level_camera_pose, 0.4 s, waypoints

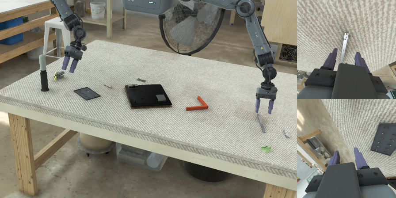R -410 730 1766, -26 82 -50, 55 55 62, 47. L 672 849 1608, -4 96 -27, 99 0 -13, 57. Base. Camera 1663, 3 45 89, 100 -6 0
R397682692474582450555555562047 L668712652496596473599500487057 B500500500

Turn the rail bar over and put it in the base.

L665718651495597475599501487024
